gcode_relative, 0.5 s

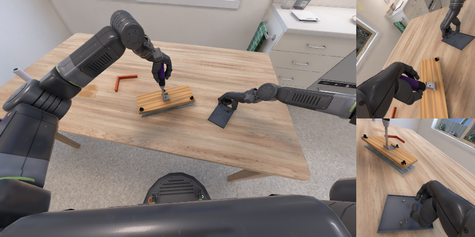R 482 -270 34, -13 28 -95, 87 49 2, 2, tips 17 35 106, 18 59 107, 6 43 74, -10 40 66, -22 39 60. L 545 39 203, -2 10 -100, -66 74 8, 29, tips 15 -25 124, 23 -69 125, 6 -69 125, -10 -41 63, -22 -40 57. Base. Head -3 53. Camera 108 -6 556, 53 -3 -85, -6 -100 0

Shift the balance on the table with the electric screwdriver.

T1 G91 G1 X0.0 Y0.0 Z0.0 A0.0 B0.0 C0.0 S1.2
T2 G91 G1 X0.9 Y0.5 Z2.8 A0.1 B-0.2 C0.1 S33.6
T2 M100 (thumb) -0.9 0.8 0.2
T2 M100 (ring) 1.0 0.1 1.0
